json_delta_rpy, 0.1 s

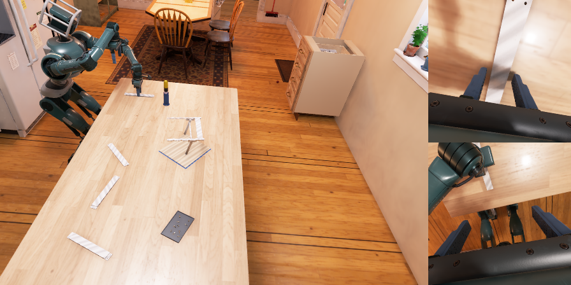R 409 -79 313, 0 0 -100, 0 -100 0, 110. L 523 -29 21, 0 0 -100, 4 -100 0, 46. Base. Camera 1068 -1915 1180, 3 77 -64, 100 4 9

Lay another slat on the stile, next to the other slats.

{"left": {"position": {"x": -0.3, "y": 0.1, "z": -1.8}}}
